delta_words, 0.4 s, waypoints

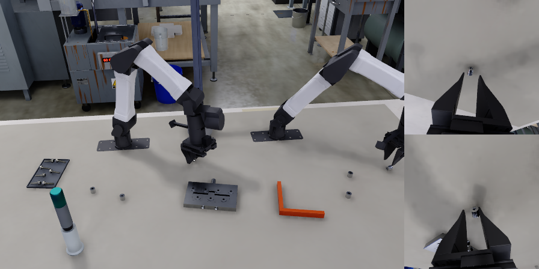R -51 833 1021, 8 99 -12, 62 4 78, 29. L 630 802 965, 10 99 4, -40 0 92, 31. Camera 847, -1 58 81, 100 1 0

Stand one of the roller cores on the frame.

R right 3 down 1 away 4 tipaway 1 tipright 1 open 1 L right 0
